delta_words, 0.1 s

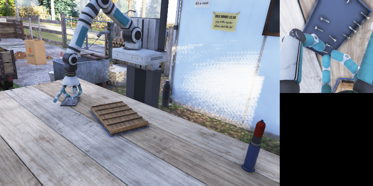R -410 494 1195, -4 100 2, 96 4 -26, 19, tips 0 -18 132, 112 -36 129, 10 14 133, -10 14 132, -113 -37 129. Base. Camera 1293, 2 34 94, 100 -5 0

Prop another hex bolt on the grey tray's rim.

R right 5 down 5 near 25 ccw 16t500500500i500500500m499500499r500500500l500500500 B500500500
